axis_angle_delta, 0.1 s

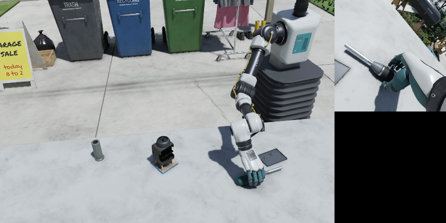R 580 -491 786, -1 2 -100, 99 17 -1, 52, tips 15 13 124, 21 80 126, 4 81 125, -12 81 122, -27 83 109. Base. Camera 1325 -998 1750, -80 16 -58, 24 97 -6

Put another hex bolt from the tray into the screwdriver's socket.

position: 0.0 -0.1 2.1; rotation: -0.54 -0.84 -0.07 0.1; gripper: 5.3; thumb: -0.1 -0.1 0.0; index: 0.0 0.0 0.0; middle: 0.0 0.1 0.0; ring: 0.0 0.0 0.0; little: 0.0 0.0 0.0
base: 0.0 0.0 0.0
